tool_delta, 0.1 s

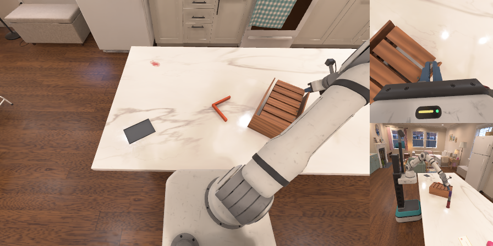R 645 618 592, 3 87 49, 98 -12 17, 6. Base. Head 0 58. Camera 759, 0 85 53, 100 0 0

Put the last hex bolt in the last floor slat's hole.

R499499502500500500494 B500500500
